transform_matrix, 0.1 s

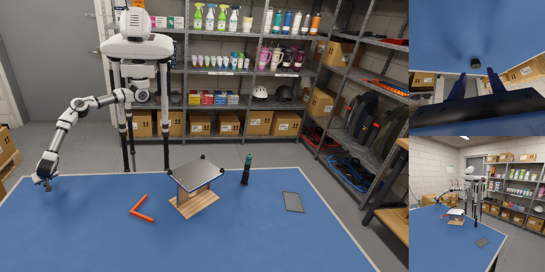R 644 -476 803, -49 -42 -77, 65 -76 0, 46. Base. Camera 1711 206 1700, -86 14 -50, 12 99 7
matrix: 0.578 0.655 -0.488 0.644 0.502 -0.756 -0.420 -0.476 -0.643 -0.002 -0.766 0.803; gripper: 0.046
base: 0.000 0.000 0.000

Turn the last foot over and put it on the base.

matrix: 0.578 0.654 -0.487 0.644 0.502 -0.756 -0.420 -0.476 -0.643 -0.002 -0.766 0.801
